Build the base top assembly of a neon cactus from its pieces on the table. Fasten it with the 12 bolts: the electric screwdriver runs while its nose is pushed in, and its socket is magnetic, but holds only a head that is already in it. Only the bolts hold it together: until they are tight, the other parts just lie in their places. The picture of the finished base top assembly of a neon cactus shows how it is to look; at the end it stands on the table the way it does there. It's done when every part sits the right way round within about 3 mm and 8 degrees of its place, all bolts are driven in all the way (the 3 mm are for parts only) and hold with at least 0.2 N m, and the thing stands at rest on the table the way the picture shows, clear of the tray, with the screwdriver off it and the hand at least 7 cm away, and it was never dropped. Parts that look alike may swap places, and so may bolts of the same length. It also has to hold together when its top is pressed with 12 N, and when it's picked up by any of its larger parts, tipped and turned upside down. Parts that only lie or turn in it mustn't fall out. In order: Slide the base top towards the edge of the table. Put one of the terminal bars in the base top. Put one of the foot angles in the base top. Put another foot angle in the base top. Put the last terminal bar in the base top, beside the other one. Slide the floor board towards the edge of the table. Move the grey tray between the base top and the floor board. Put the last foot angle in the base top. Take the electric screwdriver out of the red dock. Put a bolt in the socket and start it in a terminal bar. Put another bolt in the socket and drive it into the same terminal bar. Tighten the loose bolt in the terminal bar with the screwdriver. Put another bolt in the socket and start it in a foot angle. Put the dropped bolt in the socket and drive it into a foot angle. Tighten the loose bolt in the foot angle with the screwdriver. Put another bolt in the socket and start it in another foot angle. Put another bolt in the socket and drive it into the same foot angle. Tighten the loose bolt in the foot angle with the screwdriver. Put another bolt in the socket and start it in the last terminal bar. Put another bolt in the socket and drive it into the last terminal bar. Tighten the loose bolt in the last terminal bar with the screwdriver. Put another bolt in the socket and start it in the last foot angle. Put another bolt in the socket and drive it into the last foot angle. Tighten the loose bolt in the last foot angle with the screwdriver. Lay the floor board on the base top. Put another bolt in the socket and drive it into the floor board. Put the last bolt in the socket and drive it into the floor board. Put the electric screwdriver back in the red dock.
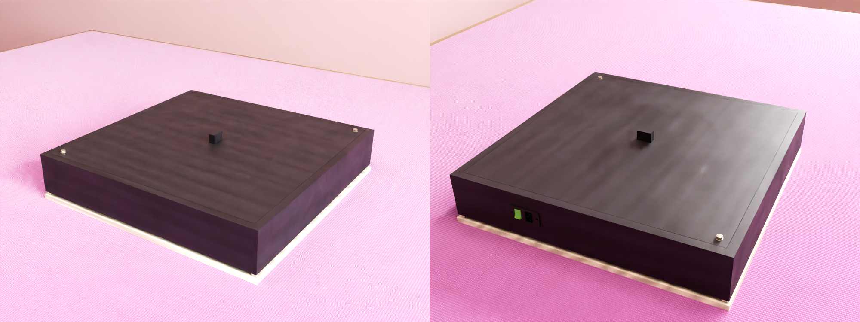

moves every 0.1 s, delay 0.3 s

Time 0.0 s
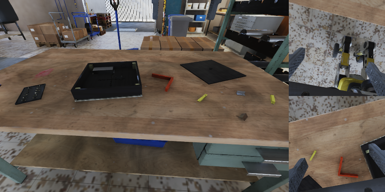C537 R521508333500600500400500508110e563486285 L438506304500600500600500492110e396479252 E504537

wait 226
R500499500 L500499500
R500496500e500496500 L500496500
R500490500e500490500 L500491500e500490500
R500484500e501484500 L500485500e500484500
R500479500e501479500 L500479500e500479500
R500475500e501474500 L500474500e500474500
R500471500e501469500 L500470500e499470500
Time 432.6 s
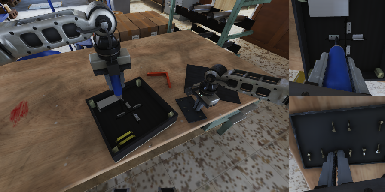C548 R565627341500600500463500593005e605553284 L474580333500600500594500533031e409532303 E499548

hold
R500500500
R500494500e501494501 L500496500
R499485500500500502500 L500491500
R498473501500502507500 L500481499
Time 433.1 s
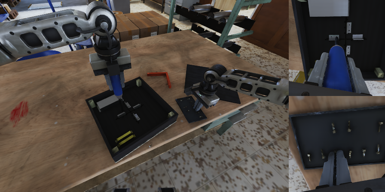C548 R565627341500600500463500593002e605553284 L474580333500600500594500533031e409532303 E499548

R495466500499503513500 L501471499
R489466498499505520500 L500461500
R480472495498506525500 L501456500e505474500
R470481492497507528500 L506458499e509469500
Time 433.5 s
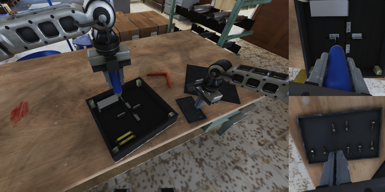C548 R564618341490600500465497594002e608549282 L474573333500600500594500534031e410529303 E499548

R462487490496507530500 L515464499e514468501
R458491489496507530500 L527478498e523473504
R458491488495506529500 L539490496
R458491488494506529500 L546497495
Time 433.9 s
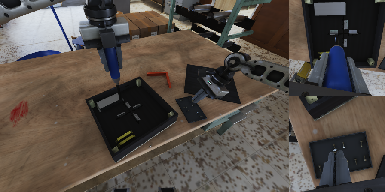C548 R552608338453588499478489597002e613550276 L477556333500600500594500534031e413517303 E499548

R457490489494505530500 L548498495
R457490488494504530500 L547499495
R458490489493504529500 L543499495
R461490489493503528500 L532499496
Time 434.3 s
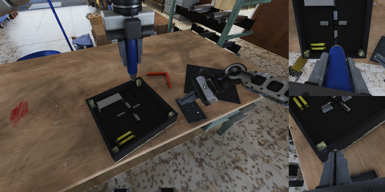C548 R533604334420560499491489599002e612558272 L495553331499600500594501534031e429512306 E499548

R464490489493502527500 L521499497
R472491491495502521500 L510499498
R482494494496502513500
R492497497498501506500
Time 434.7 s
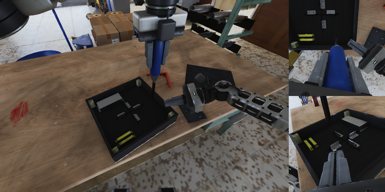C548 R515600329402519499499498600002e606571270 L510553329500600500594500534031e442511307 E499548

R497499499
hold
hold
hold
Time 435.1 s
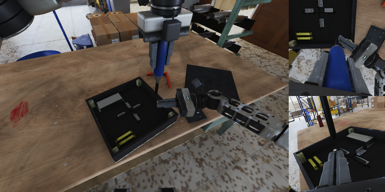C548 R512598328401510500500500600002e604576268 L510553329500600501594500534031e442511307 E499548

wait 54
L501501500
L503503499
L505506499
L506508499
L505508499
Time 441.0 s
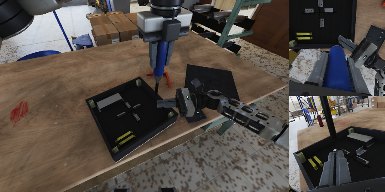C548 R512598328401511500500500600002e604576268 L511554329500600501594500534031e443511307 E499548

R500499500 L502506499
L501505499
L500505499
R500499500500500501500 L500506499
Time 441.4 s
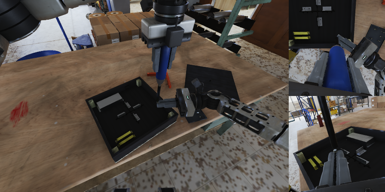C548 R512598328401511500500500600002e604576268 L512557328500600500594500534031e444513308 E499548

L500507499
L500506500
hold
L499502500
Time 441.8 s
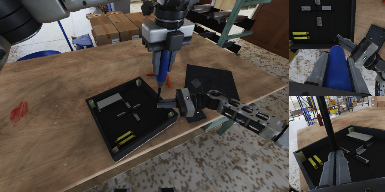C548 R512599328401511500500500600002e604576268 L513559328500600501594500534031e444514308 E499548

L500500499
L500499499
L500498500
hold
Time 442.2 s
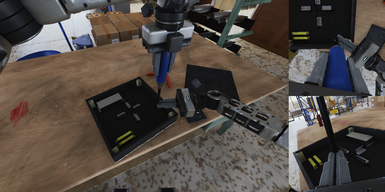C548 R512599328401511501501500600001e604576268 L513559328500600501594500534031e444514308 E499548

R500499500
hold
hold
hold
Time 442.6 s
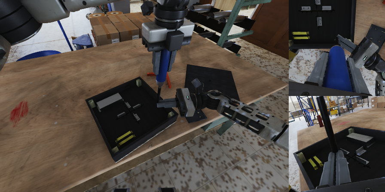C548 R512598328401510500500500600001e604576268 L512558328500600501594500534031e444513308 E499548

hold
hold
hold
hold
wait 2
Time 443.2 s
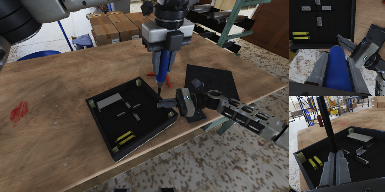C548 R512599328401510500500500600001e604576268 L513558328500600501594500534031e444514308 E499548

R500500500500500500514
R500500500500500500509
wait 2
L499498499
R503500500 L499494500
